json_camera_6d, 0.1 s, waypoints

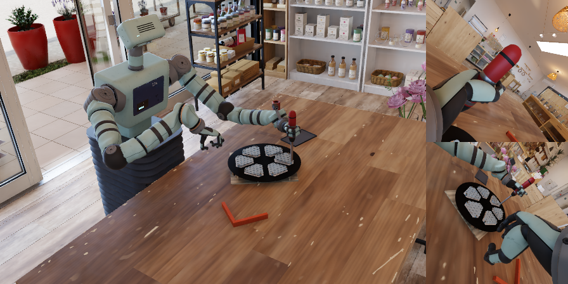R -2 29 1700, 7 87 48, 97 -17 16, 18, tips 14 18 91, 14 60 92, 5 36 62. L 291 -25 1706, -46 42 -78, -88 -15 44, 0, tips 30 -55 85, 17 -30 60, 4 -29 59. Base. Camera 1007, -7 -87 -48
{"right": {"position": [-0.002, 0.029, 1.700], "rotation": [-0.224, -0.456, 0.861, 0.972, -0.170, 0.163], "gripper": 0.018, "thumb": [0.014, 0.018, 0.091], "index": [0.014, 0.060, 0.092], "middle": [0.005, 0.036, 0.062]}, "left": {"position": [0.291, -0.025, 1.706], "rotation": [-0.071, -0.893, -0.444, -0.883, -0.150, 0.444], "gripper": 0.000, "thumb": [0.030, -0.055, 0.085], "index": [0.017, -0.030, 0.060], "middle": [0.004, -0.029, 0.059]}, "base": [0.000, 0.000, 0.000]}

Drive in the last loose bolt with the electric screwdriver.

{"right": {"position": [-0.001, 0.029, 1.700], "rotation": [-0.224, -0.456, 0.861, 0.972, -0.169, 0.163], "gripper": 0.017, "thumb": [0.013, 0.018, 0.091], "index": [0.014, 0.060, 0.092], "middle": [0.005, 0.037, 0.062]}, "left": {"position": [0.289, -0.026, 1.706], "rotation": [-0.069, -0.893, -0.446, -0.880, -0.156, 0.449], "gripper": 0.000, "thumb": [0.028, -0.058, 0.084], "index": [0.018, -0.038, 0.046], "middle": [0.005, -0.038, 0.048]}, "base": [0.001, -0.001, 0.000]}
